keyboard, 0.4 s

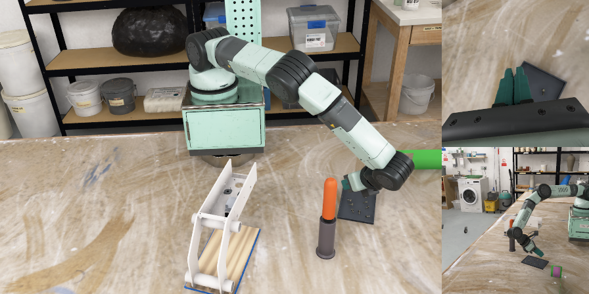R 307 768 967, -24 68 69, 95 1 33, 6. Camera 1579, -4 54 84, 100 8 0

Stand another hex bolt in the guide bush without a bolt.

> a49 r46 s17 k11 e24 l1 x6
